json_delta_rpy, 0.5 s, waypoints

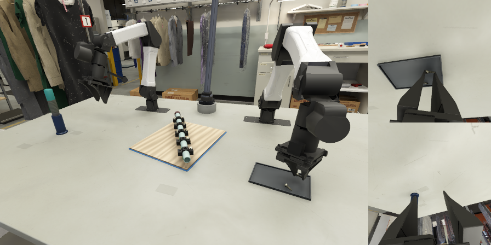R 312 -402 127, 40 -12 -91, 31 95 0, 61. L 465 387 26, 13 -7 -99, 50 87 0, 19. Camera 971 268 381, -84 -35 -41, -37 93 -4

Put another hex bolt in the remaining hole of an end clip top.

{"right": {"position": {"x": 0.2, "y": -0.1, "z": -0.1}, "rotation": {"roll": -0.1, "pitch": 0.0, "yaw": -0.1}}, "left": {"position": {"x": 3.4, "y": -5.9, "z": -0.9}, "rotation": {"roll": -0.5, "pitch": -0.9, "yaw": 14.6}, "grip": 0.21}}
